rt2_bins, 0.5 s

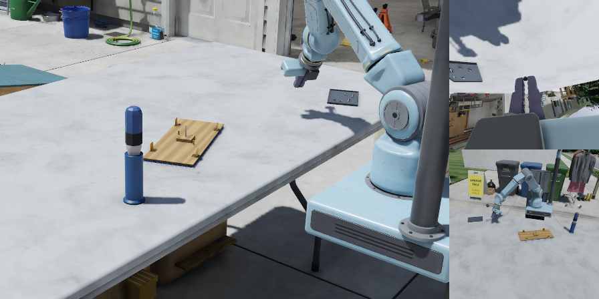R 563 -381 88, 45 -28 -85, 53 85 0, 6. Base. Camera -467 1405 680, 55 -75 -37, -80 -60 4

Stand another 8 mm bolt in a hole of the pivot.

0 143 208 131 151 167 169 254 128 128 128
